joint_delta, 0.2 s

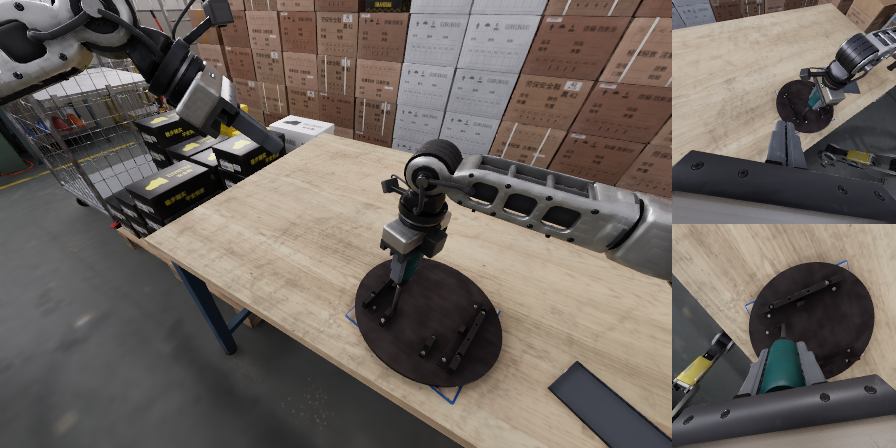R joints 80 21 -84 89 -100 91 19, 461 -48 164, 1 1 -100, 75 -66 0, 36. L joints 101 65 -81 106 -65 64 -21, 476 180 380, 33 -62 -71, -88 -47 0, 0. Torso joints 417. Base. Head 11 40. Camera 123 16 540, 75 15 -64, 19 -98 0

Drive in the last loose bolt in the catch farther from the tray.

R497499498498501499499490 L499499500498502500498505 B500500500
